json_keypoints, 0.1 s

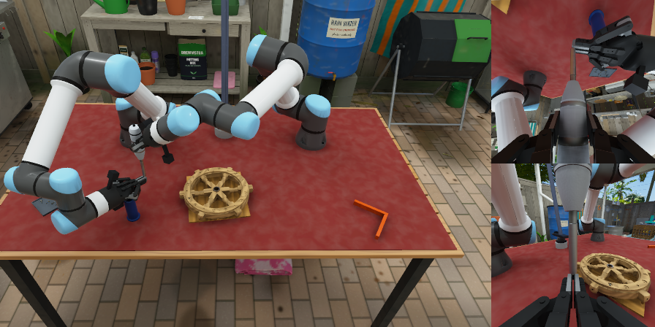R 506 -291 150, -77 63 -13, 64 77 0, 2. L 494 -268 309, -45 -62 -64, 81 -59 0, 37. Camera 1388 25 1001, -76 5 -65, 3 100 4
{"right": {"points": [598.2, -366.3, 165.4, 499.4, -299.1, 150.2, 513.3, -282.2, 150.1]}, "left": {"points": [547.5, -193.4, 385.7, 516.6, -285.1, 309.2, 470.4, -251.7, 309.0]}}

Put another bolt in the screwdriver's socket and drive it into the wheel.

{"right": {"points": [598.0, -366.5, 166.3, 499.8, -298.6, 151.2, 512.5, -283.1, 151.2]}, "left": {"points": [536.9, -187.6, 385.7, 513.4, -279.3, 308.4, 472.0, -256.5, 308.3]}}
